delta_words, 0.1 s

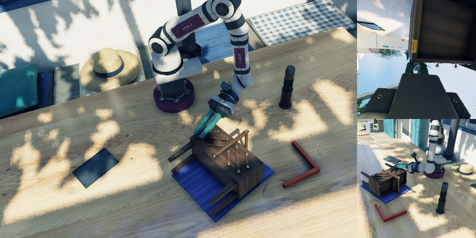R -46 812 655, -66 22 -72, 74 1 -67, 12. Camera 947, -11 74 66, 99 14 0

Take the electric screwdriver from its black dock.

R right 0 tipaway 0 open 9
